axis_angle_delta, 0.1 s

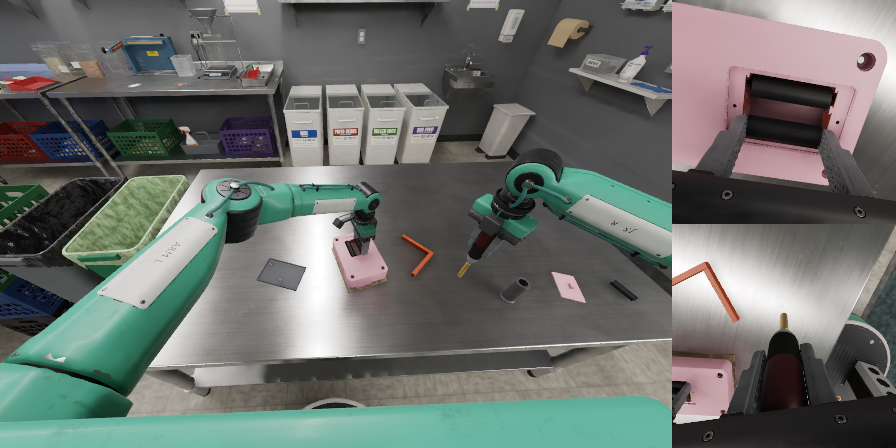R 476 -369 268, 0 1 -100, -87 -50 0, 30. L 653 -108 76, -1 0 -100, 96 26 -1, 66. Base. Camera 136 -6 708, 70 -2 -72, -3 -100 0

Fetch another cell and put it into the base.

right position: 0.1 0.0 0.0; gripper: 1.0
left position: 0.0 0.0 -0.1; rotation: 0.00 0.93 -0.36 0.2; gripper: 8.1
base: 0.0 0.0 0.0
